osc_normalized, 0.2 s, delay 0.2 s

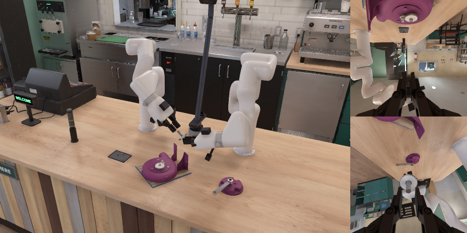R 463 56 301, -2 71 -70, -97 17 19, 26. L 461 134 239, 2 -96 -27, 100 2 1, 7. Camera 1584 590 962, -81 -38 -44, -43 90 0

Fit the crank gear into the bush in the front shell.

[-0.001, 0.035, -0.048, 0.000, 0.000, 0.000, 0.42, 0.000, 0.000, 0.000, 0.000, 0.000, 0.000, 1.00]
